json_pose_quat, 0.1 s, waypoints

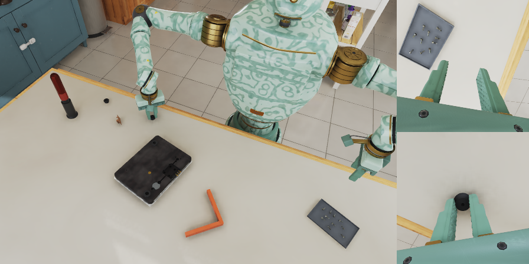R 333 -419 777, 0 0 -100, 71 -71 0, 19. L 400 360 941, 0 0 -100, -100 9 0, 41. Base. Camera 1016 45 1671, -59 -21 -78, -39 92 4
{"right": {"position": [0.333, -0.419, 0.777], "rotation": [0.001, 0.924, 0.382, -0.002], "gripper": 0.019}, "left": {"position": [0.400, 0.360, 0.941], "rotation": [0.001, 0.676, -0.737, 0.000], "gripper": 0.041}, "base": [0.000, 0.000, 0.000]}

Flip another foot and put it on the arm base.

{"right": {"position": [0.333, -0.418, 0.805], "rotation": [-0.002, 0.924, 0.382, 0.000], "gripper": 0.016}, "left": {"rotation": [0.005, 0.679, -0.734, 0.000]}, "base": [0.000, 0.001, 0.000]}
